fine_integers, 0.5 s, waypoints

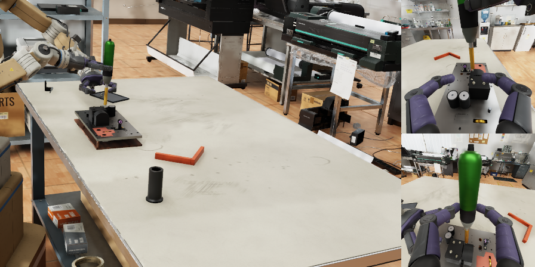R 527 -69 1002, 81 55 -22, 57 -82 4, 27, tips 0 -22 145, 0 21 146. L 508 -14 894, 48 -86 -18, -87 -49 1, 47, tips 0 32 130, 0 -31 131. Base. Camera 833 -2003 1457, 2 94 -33, 100 1 8
52657,-6859,100184,-21041,-6919,-17056,2672,0,-2202,14534,0,2130,14602,50832,-1372,89407,17429,-10069,14484,4652,0,3185,12983,0,-3127,13065,0,0,0

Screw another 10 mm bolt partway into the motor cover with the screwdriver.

54499,-6761,98495,-21590,-5410,-16933,1182,0,654,13157,0,-1789,12495,50807,-1373,89378,17430,-10088,14480,4633,0,3183,12975,0,-3130,13058,2,1,1
